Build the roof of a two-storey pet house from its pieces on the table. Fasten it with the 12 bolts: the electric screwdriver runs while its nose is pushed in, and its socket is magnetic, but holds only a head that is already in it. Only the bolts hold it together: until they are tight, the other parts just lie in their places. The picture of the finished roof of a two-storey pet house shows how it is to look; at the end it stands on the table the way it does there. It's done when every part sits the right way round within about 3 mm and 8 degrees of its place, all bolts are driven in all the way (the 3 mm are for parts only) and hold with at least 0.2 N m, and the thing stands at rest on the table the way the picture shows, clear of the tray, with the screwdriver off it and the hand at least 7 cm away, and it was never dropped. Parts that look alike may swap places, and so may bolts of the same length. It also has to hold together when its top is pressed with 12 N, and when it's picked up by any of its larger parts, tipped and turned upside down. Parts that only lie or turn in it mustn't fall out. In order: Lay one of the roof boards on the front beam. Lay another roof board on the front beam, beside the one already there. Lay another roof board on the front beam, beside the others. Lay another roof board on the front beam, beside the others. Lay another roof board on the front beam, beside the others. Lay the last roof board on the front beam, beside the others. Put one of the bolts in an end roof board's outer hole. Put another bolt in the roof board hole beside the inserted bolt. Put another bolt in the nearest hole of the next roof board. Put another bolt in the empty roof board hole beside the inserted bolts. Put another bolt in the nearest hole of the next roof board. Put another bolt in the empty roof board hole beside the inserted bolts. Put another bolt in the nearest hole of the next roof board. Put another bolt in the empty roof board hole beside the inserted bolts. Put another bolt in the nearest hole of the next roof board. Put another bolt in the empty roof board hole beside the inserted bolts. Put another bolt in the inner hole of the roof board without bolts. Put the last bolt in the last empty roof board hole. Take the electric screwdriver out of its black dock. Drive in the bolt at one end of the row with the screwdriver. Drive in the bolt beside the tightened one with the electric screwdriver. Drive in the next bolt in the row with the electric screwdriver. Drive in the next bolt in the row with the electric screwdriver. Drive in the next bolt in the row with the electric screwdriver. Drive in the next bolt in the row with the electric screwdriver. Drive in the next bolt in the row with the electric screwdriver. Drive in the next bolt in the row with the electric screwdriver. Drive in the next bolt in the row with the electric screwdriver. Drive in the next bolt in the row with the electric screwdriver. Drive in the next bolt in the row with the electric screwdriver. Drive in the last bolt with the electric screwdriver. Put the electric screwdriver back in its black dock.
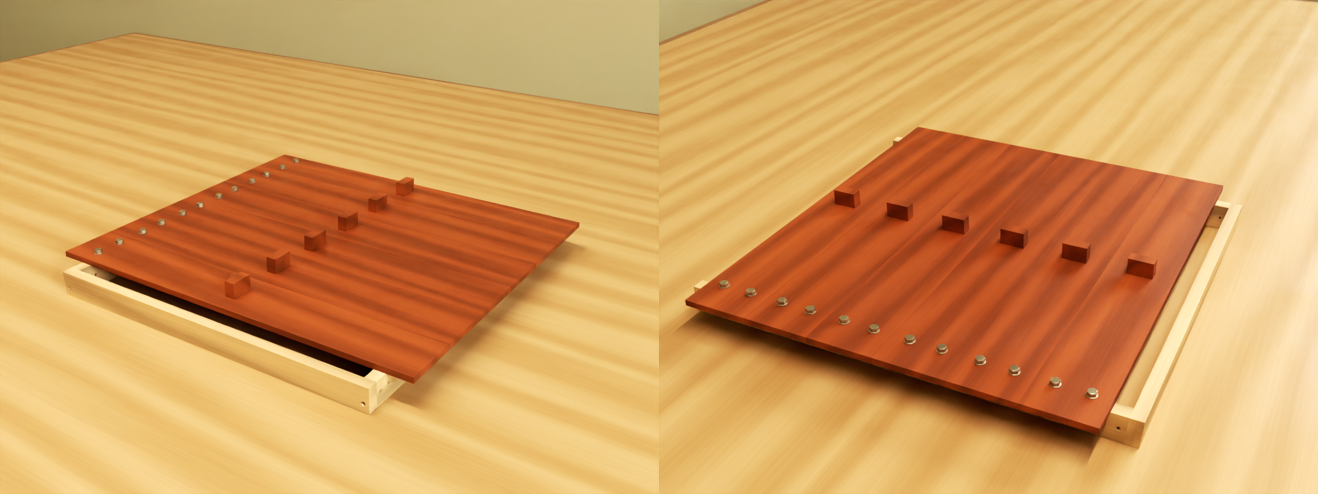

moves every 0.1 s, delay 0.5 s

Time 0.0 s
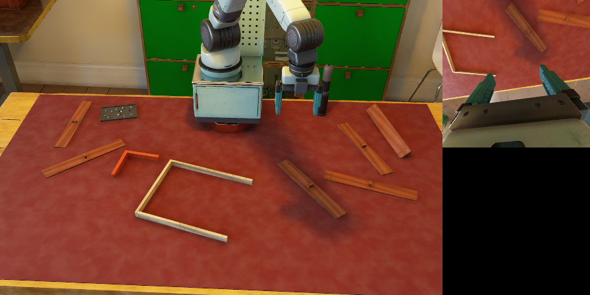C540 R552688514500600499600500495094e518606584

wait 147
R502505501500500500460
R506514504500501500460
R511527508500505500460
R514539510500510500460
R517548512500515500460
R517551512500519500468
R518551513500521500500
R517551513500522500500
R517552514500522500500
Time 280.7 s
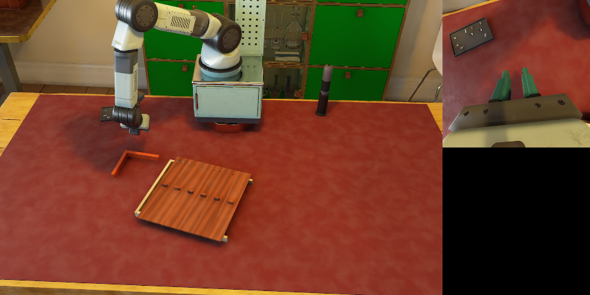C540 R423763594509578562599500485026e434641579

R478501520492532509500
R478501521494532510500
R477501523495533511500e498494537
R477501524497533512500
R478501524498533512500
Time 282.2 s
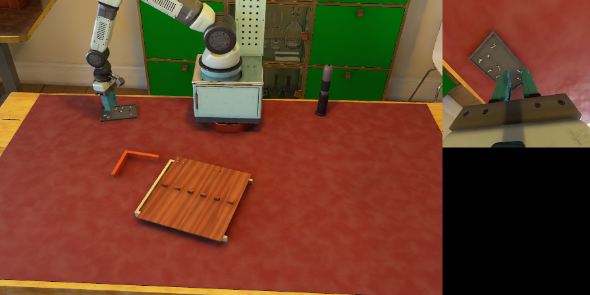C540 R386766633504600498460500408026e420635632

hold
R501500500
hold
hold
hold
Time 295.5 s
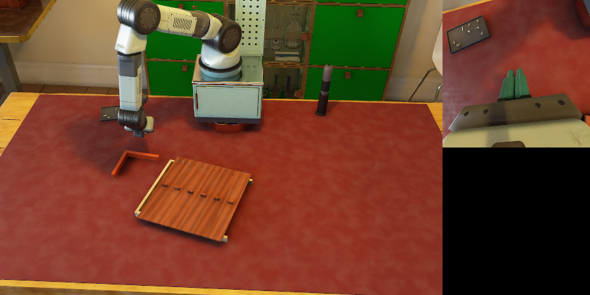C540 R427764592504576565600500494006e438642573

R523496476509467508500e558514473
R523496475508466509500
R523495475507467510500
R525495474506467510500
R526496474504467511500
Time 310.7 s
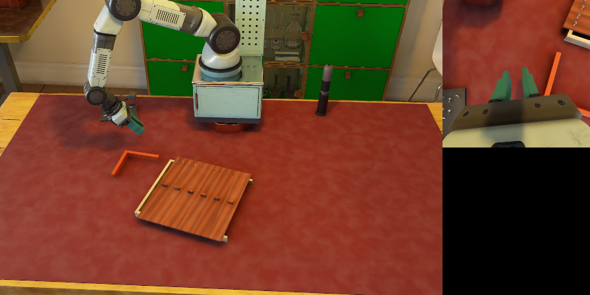C540 R422763592556582510517500401026e421641602

R488501523505534507500
R489502524506534506500
R489501525506535505500
R490501526506534505500
R490503531507533504500
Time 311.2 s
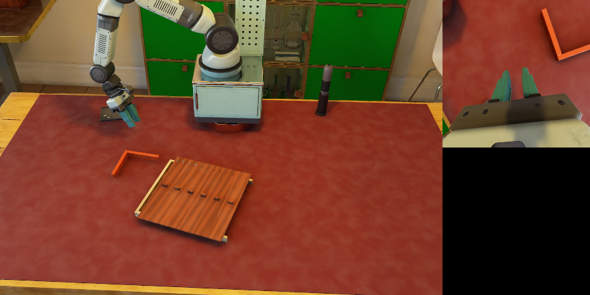C540 R415764602540590480455501411026e421635619

R490505536508532502500
R492509537507526501500e500504523
R494513533504518501500
R496515522502510501500
R498514510
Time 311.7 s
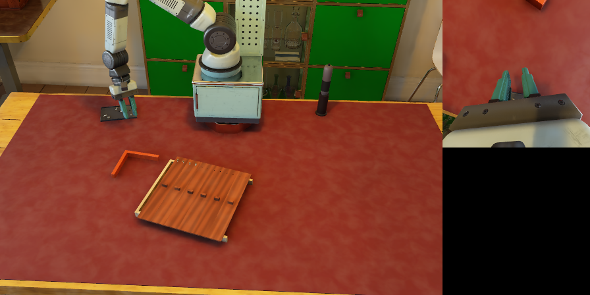C540 R409764615514595473410500456026e424630632

R500510503501501500500
hold
hold
hold
hold
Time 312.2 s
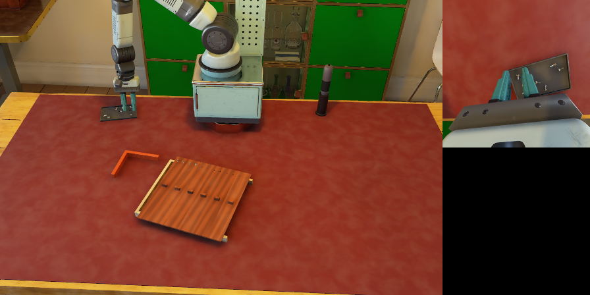C540 R405769632501598479400500495026e423632644

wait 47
R500500500500500500484
R500501499
R500502499500501500500
R499504499500503500500
R499506500499505500500
R499507499499506500500
R499508499500505500500
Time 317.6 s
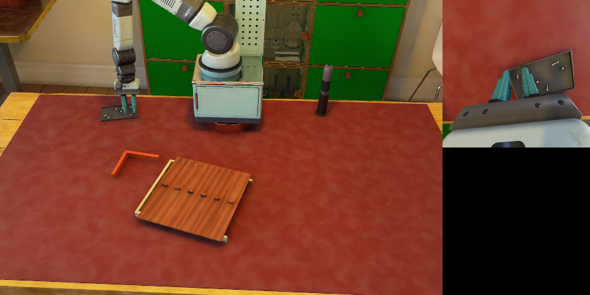C540 R405772633501598480400500497026e422635645

R499508500500503501500
R499506500
R500505500
hold
hold
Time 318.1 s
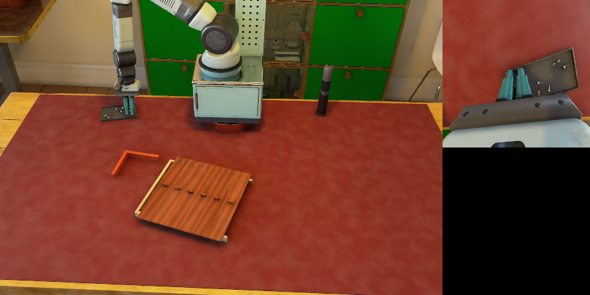C540 R405774633500598479400501503010e421637648

R500501500
R500501500500500500490
hold
hold
hold
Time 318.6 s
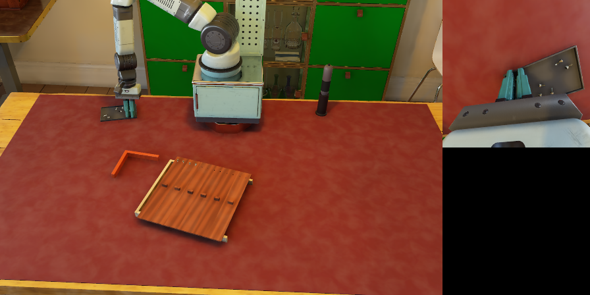C540 R405777632499598479400500506010e420640651

hold
hold
hold
hold
hold
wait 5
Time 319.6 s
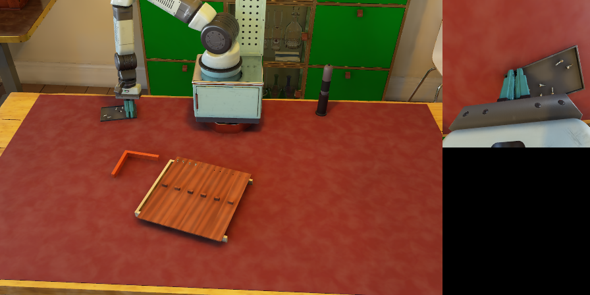C540 R405777633499598479400500506006e420640651

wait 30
R500497499
R499489498
R499482491500497500500
R500480477500491499500
R500483465500483499500
R500489460500475500500
R501493461500468500500
R502496467500466500500
R503498472500466500500
R503499473500467500500
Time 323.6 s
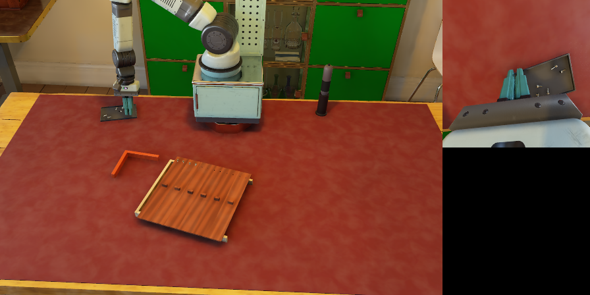C540 R404771628500598479400500500006e422634643

R504499474500466500500
R504498475500465500500
R504498476500466500500
R505499476500466500500
R507499476500466500500
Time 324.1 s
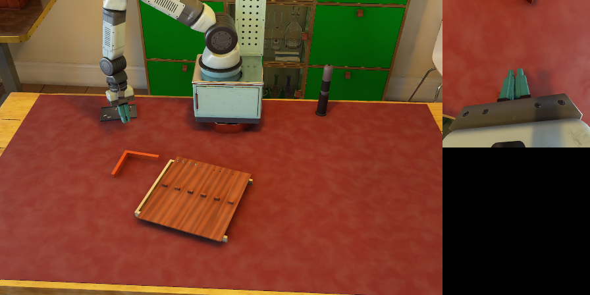C540 R405767609511598482415500447006e423632621

R508499475500466500500
R507499475500466500500
R507499477500466499500
R509500478500466498500
R511500478501466496500
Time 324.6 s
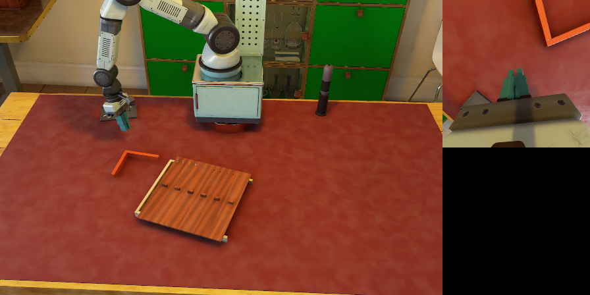C540 R407767596519598491458500409006e425633606

R513500479503466495500
R514499480504466494500
R515498482506467493500
R516498485508468492500
R516498486509468493500
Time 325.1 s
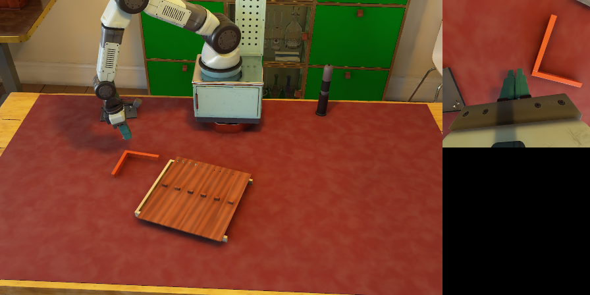C540 R412766582521598506526500403006e429634593

R516497486510468494500
R516497487511468495500
R517497488511468496500
R516498489511468498500
R516498490512468500500
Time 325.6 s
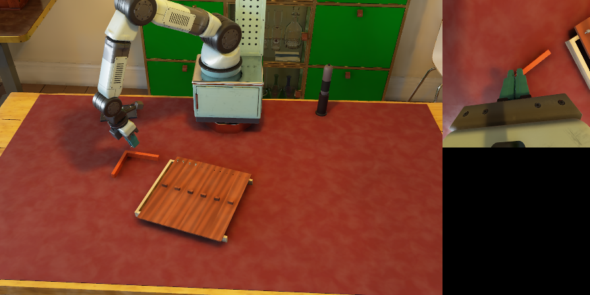C540 R420765572522593528578500437006e436638579

R516497490512467501500
R517497490512467502500
R517497490511468504500e542505477
R517497490511468505500
R517496491510469506500
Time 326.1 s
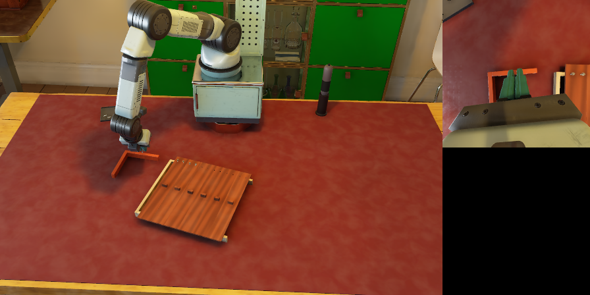C540 R429764566504584555600500492006e449642563

R518497491509468507500
R519497491508468508500
R519497491507468509500
R519497491506468510500
R520497491505468511500
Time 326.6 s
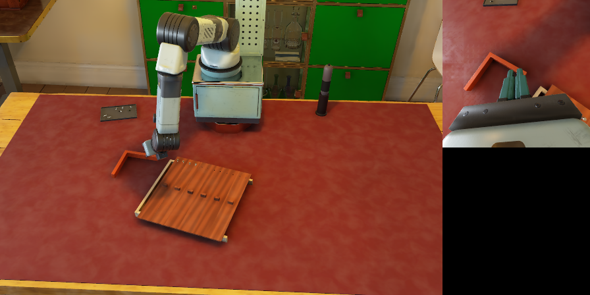C540 R438763561464569562586500550006e471645550

R521497491504468512500
R522497491502468512500e562522506
R524498490501468512500
R526498490499468513500
R530499491497469514500
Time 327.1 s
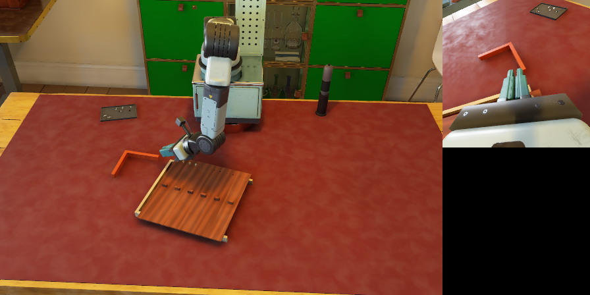C540 R448761556423553536543500590006e503649543

R536500492496471514500
R539502494496475513500
R535507496496482509500
R526512498497489505500
R514513499
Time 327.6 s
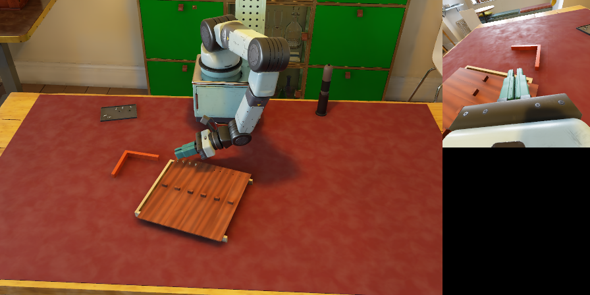C540 R459760552406534491491500600006e537663548

R507512500499498501500
hold
hold
R499500500
hold
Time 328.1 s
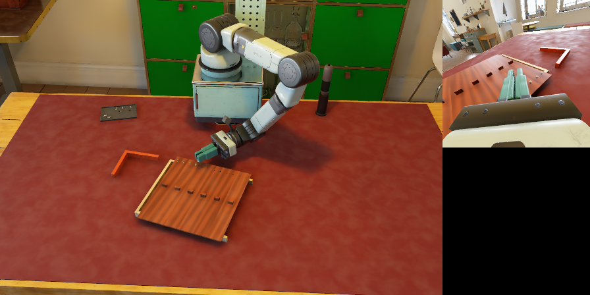C540 R478762549415512448448500585006e559682560

hold
hold
hold
hold
hold
hold
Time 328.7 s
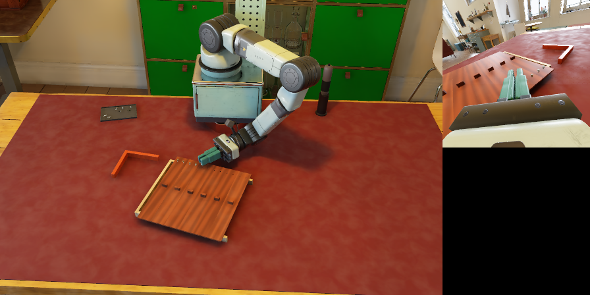C540 R480765549416511447446500584006e561686561

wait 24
R501502500
R501503500
R501504500
R500504500
R500503500
R501502499
R501502499
R500502500
R500502501
R500502500
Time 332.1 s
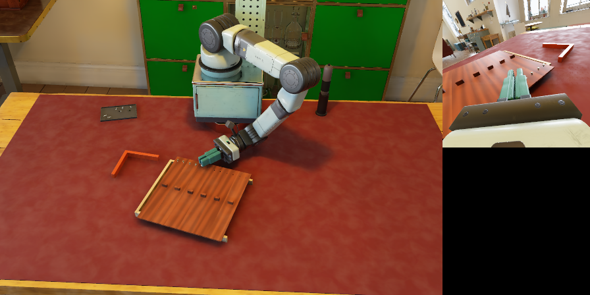C540 R480767549416511447446500584006e561688561

R500502500
hold
hold
hold
hold
